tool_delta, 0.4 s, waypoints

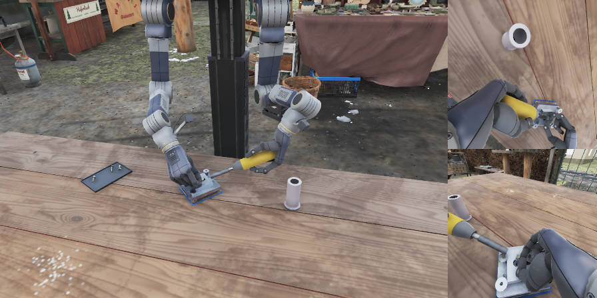R -97 625 791, 54 84 5, 9 0 -100, 0, tips 18 40 106, 19 54 108, 7 45 63, -10 43 56, -22 42 51. L 65 560 806, -96 28 -7, -29 -93 23, 28, tips 17 -25 125, 23 -68 125, 6 -69 124, -10 -43 56, -22 -42 51. Base. Camera 662, -2 54 84, 100 4 0

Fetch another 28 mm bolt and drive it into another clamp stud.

R500500500500500500501t501506496i501495497m500500501r500500500l500500500 L501501502500500500485t501471490i498518494m500512495r500500500l500500500 B500500500
